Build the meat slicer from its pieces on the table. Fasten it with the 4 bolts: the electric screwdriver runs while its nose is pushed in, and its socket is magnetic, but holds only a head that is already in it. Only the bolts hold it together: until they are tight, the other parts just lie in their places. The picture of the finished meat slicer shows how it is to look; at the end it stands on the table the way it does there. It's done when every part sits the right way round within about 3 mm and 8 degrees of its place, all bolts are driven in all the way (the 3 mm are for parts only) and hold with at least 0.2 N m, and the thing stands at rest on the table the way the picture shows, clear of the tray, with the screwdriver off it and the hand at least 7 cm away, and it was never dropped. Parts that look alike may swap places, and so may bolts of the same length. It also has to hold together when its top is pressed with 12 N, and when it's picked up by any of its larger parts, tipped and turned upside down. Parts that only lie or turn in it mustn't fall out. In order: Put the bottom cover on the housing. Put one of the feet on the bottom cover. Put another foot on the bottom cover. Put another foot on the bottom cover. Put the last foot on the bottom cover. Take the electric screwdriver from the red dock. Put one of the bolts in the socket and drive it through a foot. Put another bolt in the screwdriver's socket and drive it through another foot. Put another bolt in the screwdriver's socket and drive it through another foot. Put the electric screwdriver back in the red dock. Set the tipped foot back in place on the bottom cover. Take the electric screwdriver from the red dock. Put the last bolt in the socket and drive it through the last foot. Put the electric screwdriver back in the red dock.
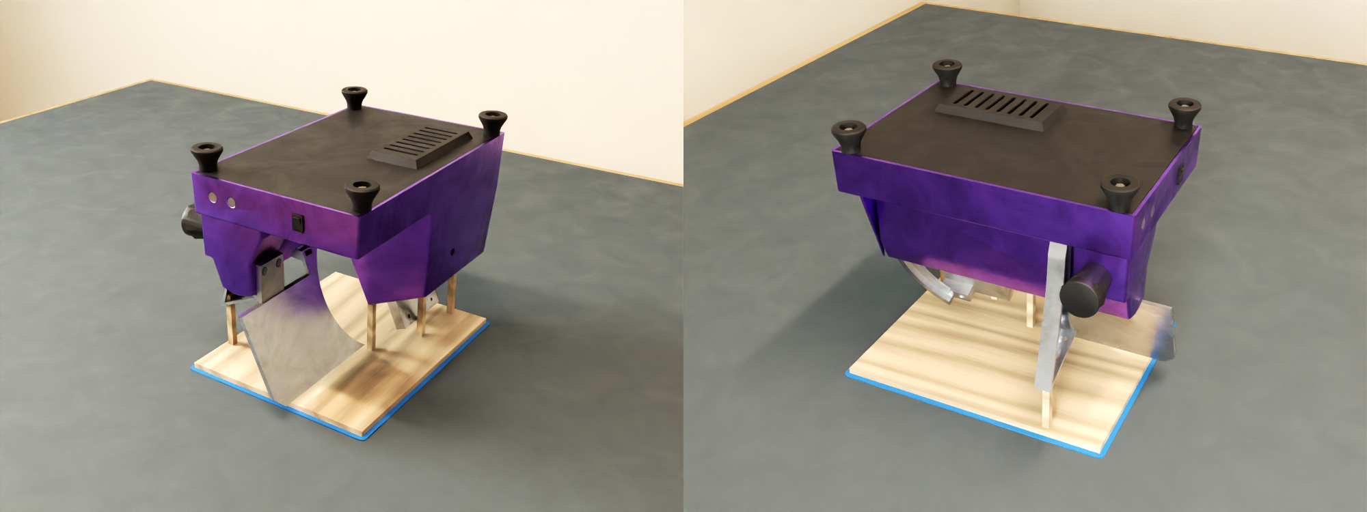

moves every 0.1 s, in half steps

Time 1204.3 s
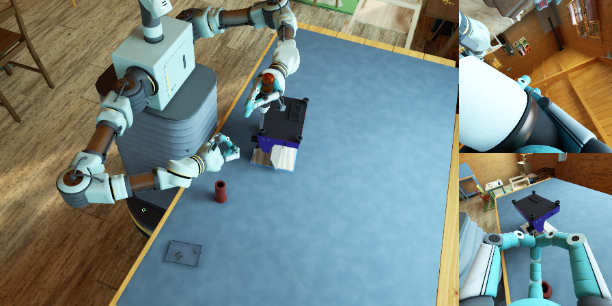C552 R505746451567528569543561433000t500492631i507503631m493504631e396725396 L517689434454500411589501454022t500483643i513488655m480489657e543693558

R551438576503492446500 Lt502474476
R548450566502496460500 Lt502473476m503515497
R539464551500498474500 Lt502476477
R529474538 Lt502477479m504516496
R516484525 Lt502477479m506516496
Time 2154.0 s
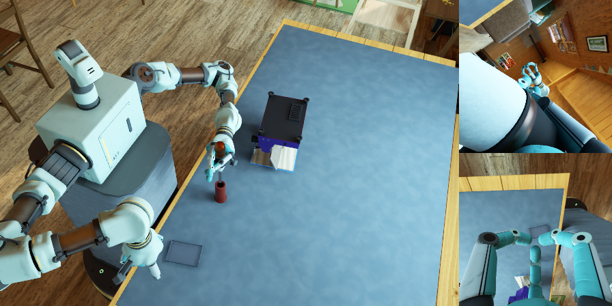C552 R450740346500600500443500582013t500485633i513507632m487508633e383681322 L489751424481499402598500481019t500479640i511489654m485492655e491758551

Lt503475477i499512498
Lt503473475i501511499m500514498
Lt502474476
Lt503473475i501510499m499513498
Lt503474476i500511499
Lt503475477
Lt503474476i500511499
Lt503473475i500511499
Lt503473475
Lt503473475i499512498
Lt503473475
Lt503474476i499513498
Lt503473475
Lt503473475
Lt503473475
Lt503472474
Lt503472474
Lt503473474
Lt503473475
Lt503474475
Lt503475477
Lt503474475
Lt503474476
Lt503472474
Lt503474475
Lt503472474
Lt503474475m500513498
Lt503476477
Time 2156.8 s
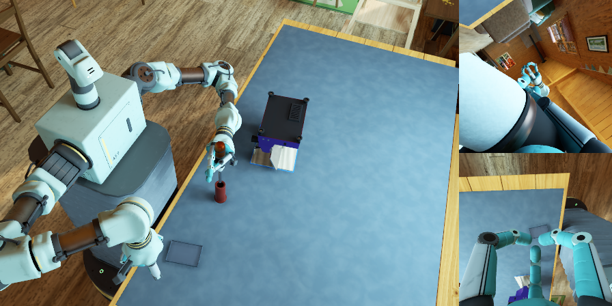C552 R450740346500600500443500582013t500485633i513507632m487508633e383681322 L489751424481499402598500481021t500481641i512488655m483491656e491758551

Lt503474476
Lt503476477
Lt503474476i501512499m500513497
Lt503473475
Lt503474476m501513497
Lt503472474i499513498m501513497
Lt503472474m501513497
Lt503474475
Lt503476477m500513498
Lt503476478
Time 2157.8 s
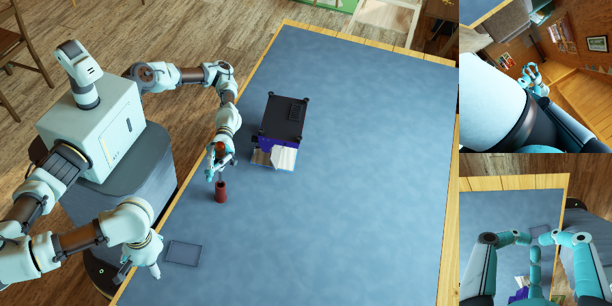C552 R450740346500600500443500582013t500485633i513507632m487508633e383681322 L489751424481499402598500481019t500477638i512488655m488494654e491758551

Lt503477478m499512498
Lt503475477m498512499
Lt503473475m498511499
Lt503474476m497511499
Lt503473475m499512498
Lt503475477i501512499
Lt503475477
Lt503475477
Lt503472475
Lt503472474
Lt503472474i499514498
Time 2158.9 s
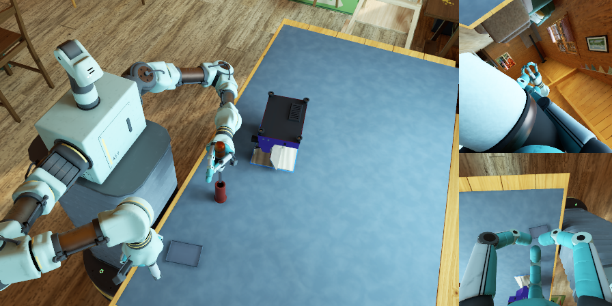C552 R450740346500600500443500582013t500485633i513507632m487508633e383681322 L489751424481499402598500481020t500483643i514487656m484492656e491758551

Lt503471474
Lt503473475i498514498
Lt503473475
L498502502t503470474
L498510502t503470473i499514498m500513498
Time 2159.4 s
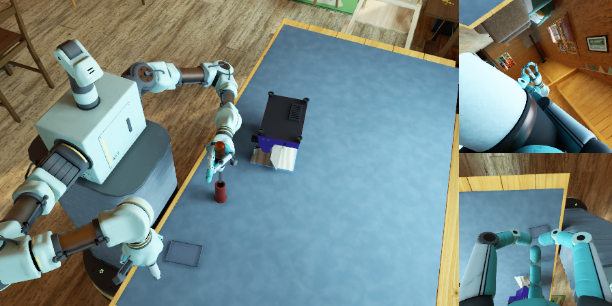C552 R450740346500600500443500582013t500485633i513507632m487508633e383681322 L489751424481499402598500481019t500484643i514487656m484492656e491759551

L496522504t503470473
L496532504t503469472
L494540505t503472473i499514498
L496546504t503473474i499514498
L496552504t503473474m501513498
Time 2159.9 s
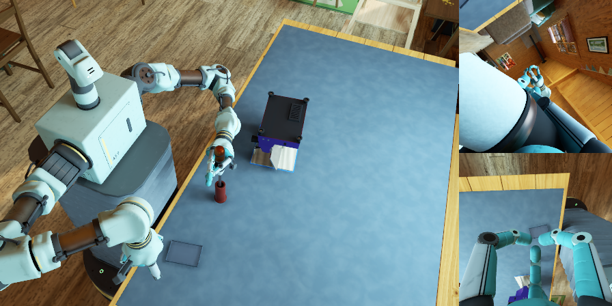C552 R450740346500600500443500582013t500485633i513507632m487508633e383681322 L489758424481499402598500481022t500481641i513487656m483491656e488764551

L498556504t503472474m502514497
L496562502t503473474m502514497
L496566502t503472473m503514497
L496560502t503471472
L496548502t503473474
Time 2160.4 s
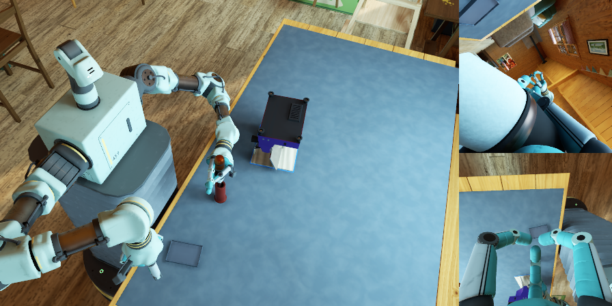C552 R450740346500600500443500582013t500485633i513507632m487508633e383681322 L488771424481499402598500481022t500478639i513487656m485492656e481774551

L498530502t503475476i499514497
Lt503475476
Lt503474475i499514497
Lt503474475
Lt503473474i502512499
Lt503474476
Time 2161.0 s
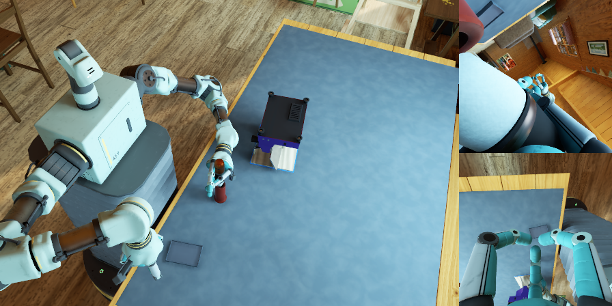C552 R450740346500600500443500582013t500485633i513507632m487508633e384681322 L488776425481499402598500481020t500478639i511489654m485492656e479777550

Lt503475477
Lt503474475i502512499
Lt503470473i501511499
Lt503471473i500512499
L498498502t503474475i500512499
L498502502t503475476i500512499
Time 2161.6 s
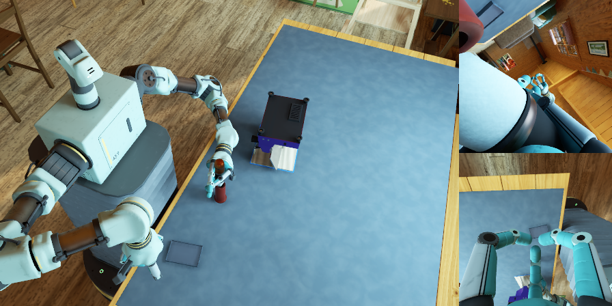C552 R450740346500600500443500582013t500485633i513507632m487508633e384681322 L488776425481499402598500481023t500477638i514488656m485492656e479777550

L498506500t503476477i499512498
L500508500t503476477i500512499
L498510500t503475477m502514497
L498512502t503475477i498512498
L498512502t503474476i498512498
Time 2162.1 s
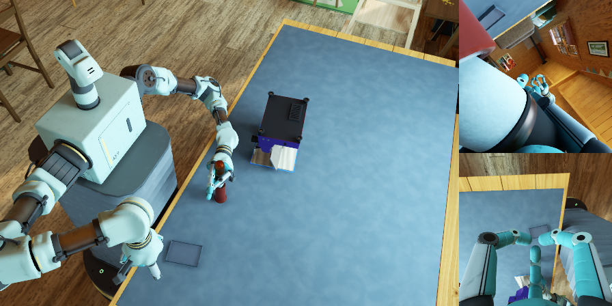C552 R450740346500600500443500582013t500485633i513507632m487508633e384681322 L489778424481499402598500481020t500483642i516486656m486492655e478778550

L498510502t503472474i498512498
L496506500t503471474i497513497m500513497
Lt503472474i497513497m500513498
Lt503474475
Lt503472474
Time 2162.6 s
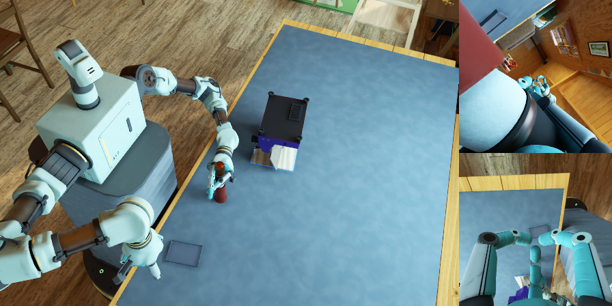C552 R450740346500600500443500582013t500485633i513507632m487508633e384681322 L489779425480500402598499480018t500481641i510490654m485492656e478779550

L496500500t503473474i501510499m500513497
Lt503474476
Lt503474475i502510500
L496500500t503474476i501510500m500513498
Lt503473475m498512499
Lt500492494i501500500m499500500
